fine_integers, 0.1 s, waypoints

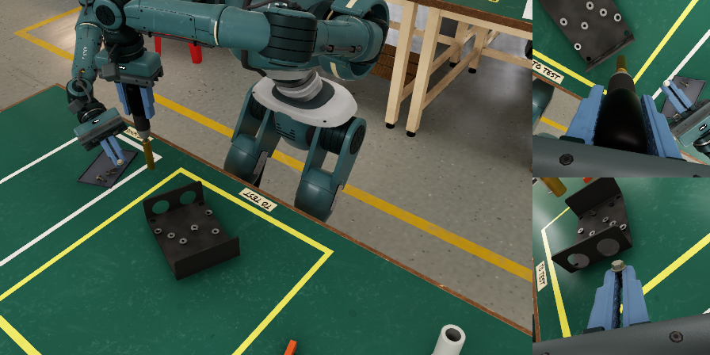R 430 -166 101, 24 87 -43, 88 -38 -27, 5. L 440 -36 301, -2 0 -100, 33 -94 0, 36. Base. Camera 961 697 867, -59 -47 -65, -62 79 -1
42986,-16647,10119,-18986,-10282,-9469,488,44004,-3614,30124,30958,5307,-335,3587,0,0,0

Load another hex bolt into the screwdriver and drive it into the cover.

42820,-13620,11244,-15431,-11036,-12024,41,43279,-9372,31776,30928,5299,-347,0,8,-34,2
